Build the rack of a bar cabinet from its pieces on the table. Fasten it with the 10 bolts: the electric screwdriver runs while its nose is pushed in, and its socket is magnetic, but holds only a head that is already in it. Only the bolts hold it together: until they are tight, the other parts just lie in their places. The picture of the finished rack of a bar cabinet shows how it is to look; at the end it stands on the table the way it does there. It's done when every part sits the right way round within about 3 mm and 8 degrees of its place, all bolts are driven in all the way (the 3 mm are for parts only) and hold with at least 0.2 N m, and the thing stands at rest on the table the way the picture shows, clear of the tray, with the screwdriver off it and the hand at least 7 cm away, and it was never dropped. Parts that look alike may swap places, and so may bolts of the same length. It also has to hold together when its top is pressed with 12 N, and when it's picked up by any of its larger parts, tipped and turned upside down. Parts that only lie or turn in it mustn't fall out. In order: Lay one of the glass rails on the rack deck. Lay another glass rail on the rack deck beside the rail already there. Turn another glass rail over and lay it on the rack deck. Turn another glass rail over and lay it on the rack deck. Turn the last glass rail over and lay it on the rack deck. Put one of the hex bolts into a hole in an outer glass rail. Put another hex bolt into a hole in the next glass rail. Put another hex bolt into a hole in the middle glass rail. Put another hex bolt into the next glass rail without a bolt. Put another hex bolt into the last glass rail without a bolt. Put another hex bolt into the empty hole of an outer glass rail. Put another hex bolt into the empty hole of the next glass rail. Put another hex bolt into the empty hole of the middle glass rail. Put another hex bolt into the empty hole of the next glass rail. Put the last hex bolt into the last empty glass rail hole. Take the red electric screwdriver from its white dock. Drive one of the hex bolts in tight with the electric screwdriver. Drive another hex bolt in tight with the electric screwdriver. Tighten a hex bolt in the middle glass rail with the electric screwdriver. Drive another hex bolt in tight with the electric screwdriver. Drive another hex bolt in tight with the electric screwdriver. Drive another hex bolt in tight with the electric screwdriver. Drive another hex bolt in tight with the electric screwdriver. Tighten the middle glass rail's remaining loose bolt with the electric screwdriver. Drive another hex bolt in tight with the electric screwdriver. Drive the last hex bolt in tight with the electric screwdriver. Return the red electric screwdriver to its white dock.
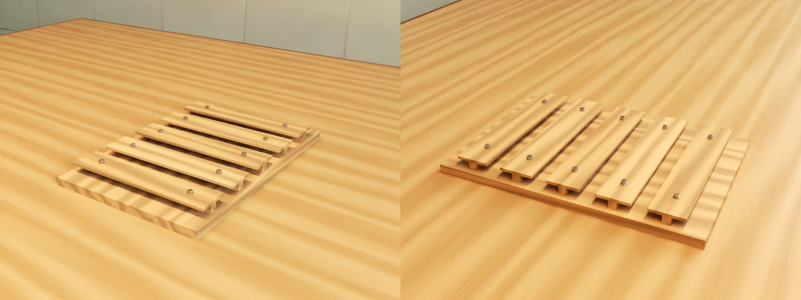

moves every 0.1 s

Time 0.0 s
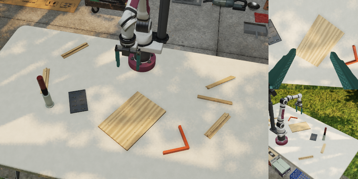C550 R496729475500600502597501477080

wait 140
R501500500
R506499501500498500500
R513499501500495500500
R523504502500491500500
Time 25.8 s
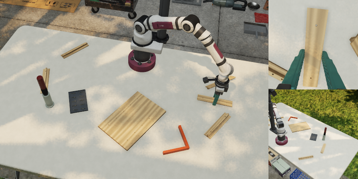C550 R614806484498600499526501597038

R496489500500501500500
R486486499500503500500
R473487498500504501500
R461489498501505501500
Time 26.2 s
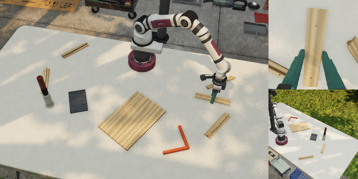C550 R608801484499600499529501596038

R453491498501506501500
R450493496501507501500
R450494496500508501500
R449496496500508501500
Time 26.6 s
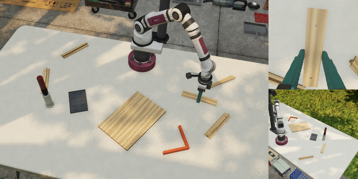C550 R588798483499600500538501592038

R448496496500507501500
R447497495501507502500
R448498495501508502500
R448499495500508502500
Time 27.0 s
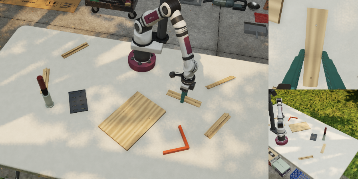C550 R567796481499600500548500588038

R449498495500507501500
R449498494500507501500
R448498494500508502500
R448500495500508502500
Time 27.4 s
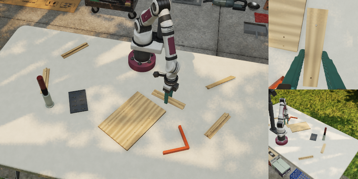C550 R546796479499600500557500582038

R449501495500507501500
R454503496500506501500
R460504496500506502500
R468505496500505502500
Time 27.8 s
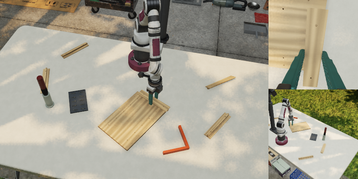C550 R527796477499600500565500576038

R477506497500503501500
R487508498
R494509499500501501500
R498509500
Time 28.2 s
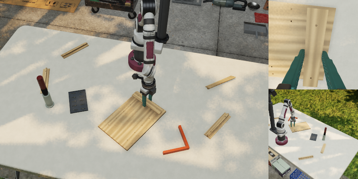C550 R520800476499600501567500574038

R499508500
R500505500
R500502500
hold
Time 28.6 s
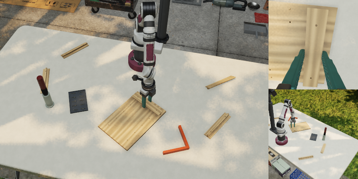C550 R520802476498600501567501574038

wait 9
R500501500
R500502501
R500503501
R500503500
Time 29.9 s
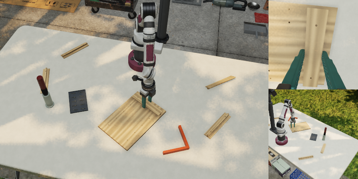C550 R520803476498600501567501574038

R500503500
R500503500
R500503500
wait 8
R500502500
R500502500500500500514
R500501500500500500508
hold
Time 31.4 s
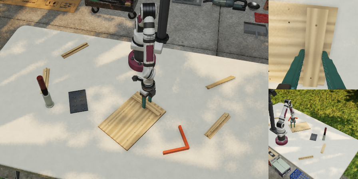C550 R520803476498600501567501574038

hold
hold
R500500500
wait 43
R500499500
R500493500
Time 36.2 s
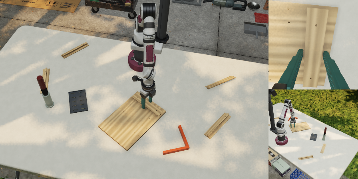C550 R520803476498600501567501574046

R502487500500499500500
R509485503500497500500
R518486507500495499500
R530488511500491498500
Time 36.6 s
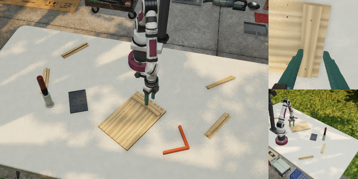C550 R525797478499600500563501578046

R540490514500488498500
R546493517500486497500
R548495519500485497464
R549496520501484497500
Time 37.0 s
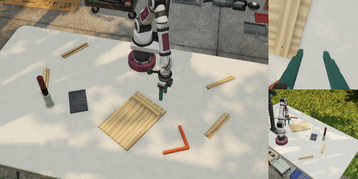C550 R544794485501600499546500589044

R550496520501484496500
R550497519500484496500
R550499519500485496500
R551500519500485496500
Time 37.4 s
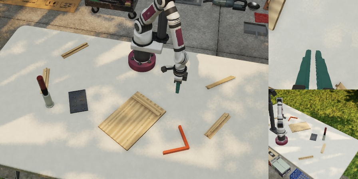C550 R565793493504600500525499597010

R551500520501484496500
R549500519501484496500
R548501519500484496500
R548502519500485496500
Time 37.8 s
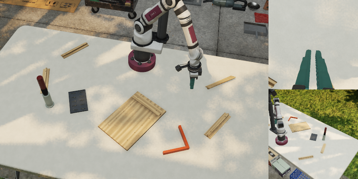C550 R585793501507600501502499600010

R549501518501485496500
R549501518501484496500
R549502518500484496500
R549503518500485496500
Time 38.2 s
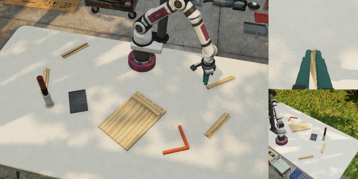C550 R605794508510599503480499598010

R549503518500485496500
R547504517500485496500
R543505515500487497500
R536506513500489497500
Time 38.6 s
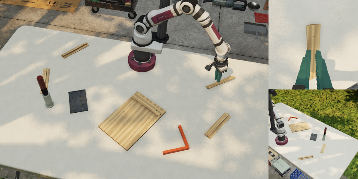C550 R623796515512599505461500592010

R528507510500492497500
R518507506500495497500
R510506502
R504504500500499499500
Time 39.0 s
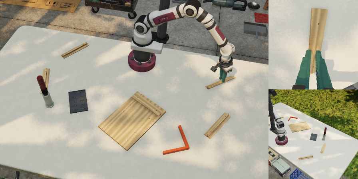C550 R630799517514599506455501590010

hold
hold
hold
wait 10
R500501500
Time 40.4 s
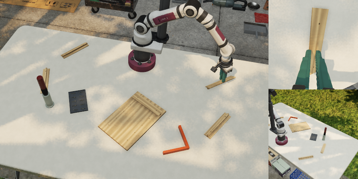C550 R630799517514599506455501589010

R500504500
R500507500
R500507500
R501506500
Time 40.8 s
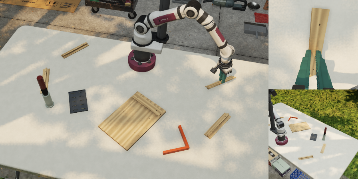C550 R630801517515599506455501589011

R501506500
R500506500
R500503500
R500501500500501500540
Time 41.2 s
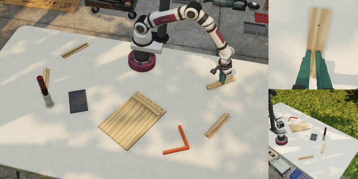C550 R630803517514599506455501589010

R500500500500501500540
R500500500500500500540
R500500500500500500540
hold
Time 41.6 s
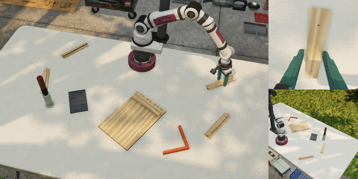C550 R630803517514599506456501590050

hold
hold
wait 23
R500502501
R500505502500501500500
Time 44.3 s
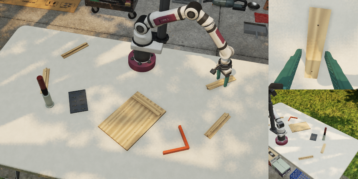C550 R630804517514599506456501590054

R500506502
R500505502501501500500
R500503501
hold
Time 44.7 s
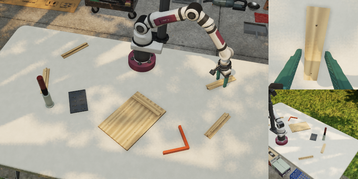C550 R630805517514599506457500590054

hold
R500500500500500500460
R500500500500500500460
R500500500500500500460
R500500500500500500460
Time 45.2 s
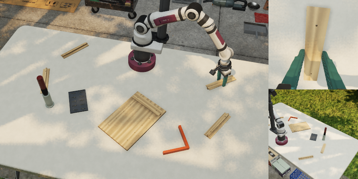C550 R630805517514599506457500590038

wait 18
R499497500
R497492499500501500500
R490488496500503500500
R479488490500506500500
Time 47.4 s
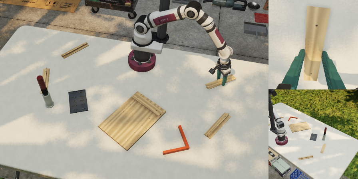C550 R628803517515599506459501591038

R468490485500509500500
R460492481500511501500
R456493479500513501500
R453494478500513501500
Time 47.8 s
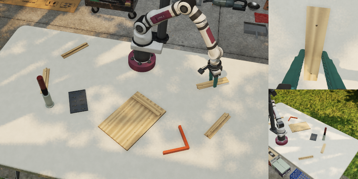C550 R613799510517599504473501596038

R452495479500513501500
R452497480500514502500
R453498480500514502500
R453498480500514501500
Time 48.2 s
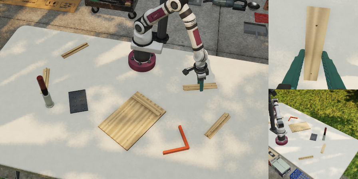C550 R593797501517599501493500600038

R452498480500514501500
R450499479500514502500
R450499478500513502500
R451499477500513501500
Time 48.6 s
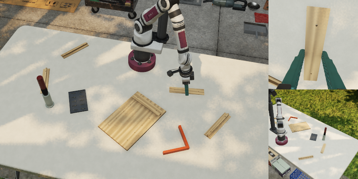C550 R573796493517599498512500599038

R451499477500514501500
R450500478500514502500
R450500478500514502500
R451500478500514502500
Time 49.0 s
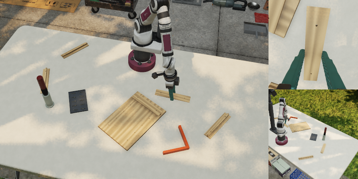C550 R553796484517599496531499595038

R452501478500514502500
R452501478499514502500
R452501477499514502500
R452502477500514501500
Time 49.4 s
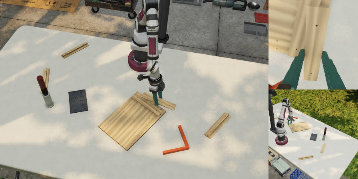C550 R533796475515599493549499587038

R455503478500513501500
R459503481500511502500
R465503486500510502500
R473505489499508501500
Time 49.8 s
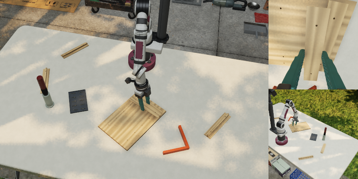C550 R516797467513599491563499578038

R481507492499505501500
R490508496
R496509499
R499508500
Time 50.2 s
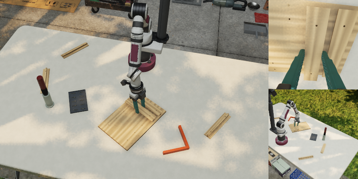C550 R511800465512599490566500575038

R500506500
R500503500
R500501500
hold
hold
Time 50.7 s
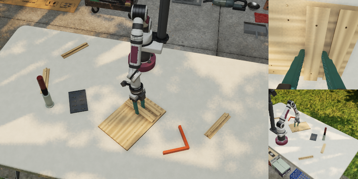C550 R511802465512599490566500575038

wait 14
R500501500
R500503500501501500500
R499504500
R499504501
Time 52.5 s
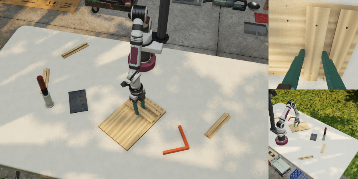C550 R511803465512599490567499574038

R499504501
R500503500
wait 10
R500502500
R500501500500500500514
R500501500500500500508
hold
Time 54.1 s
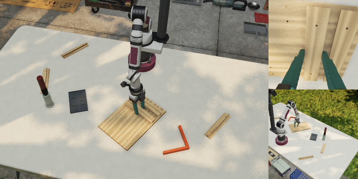C550 R511803465512599490567499574046

hold
hold
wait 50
R500497500
R500490500
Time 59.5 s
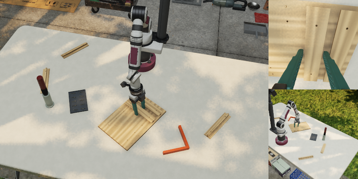C550 R511803465512599490567499574046

R504485499
R513484497
R526486494499500499500
R539489492499501499500
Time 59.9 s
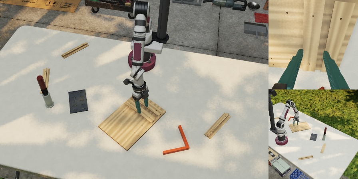C550 R516797464512599490567500574046

R548491491499501499534
R553493489
R555494488499500498500
R555496488499501498500
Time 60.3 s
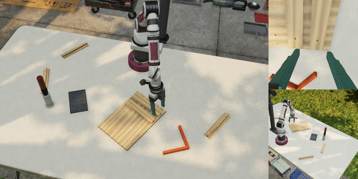C550 R537793460512599489568500573070

R556498488498501498500
R557500487498501497500
R557500487
R557500487499501498500
